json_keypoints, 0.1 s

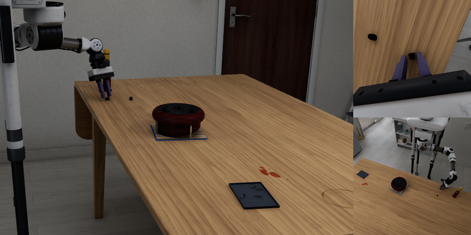R 527 385 786, 18 -32 -93, -88 -48 0, 24. Base. Camera 101 -1758 1347, 32 90 -29, 94 -33 3
{"arm": {"points": [505.5, 422.6, 898.0, 546.1, 395.1, 786.3, 507.4, 373.9, 786.1]}, "base": [0.0, 0.0, 0.000]}

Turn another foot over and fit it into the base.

{"arm": {"points": [496.6, 440.3, 887.4, 545.3, 396.8, 784.4, 506.5, 375.8, 784.3]}, "base": [0.0, -0.2, 0.000]}
